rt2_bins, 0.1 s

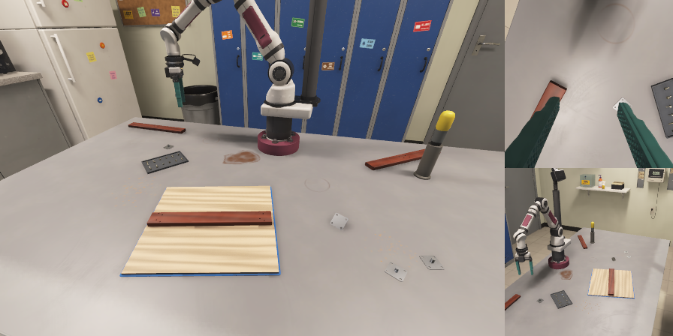R 15 -413 165, 1 -1 -100, 92 39 0, 67. Camera 867 158 434, -81 -26 -52, -29 96 -2

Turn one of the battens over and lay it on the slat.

0 119 121 115 127 128 113 42
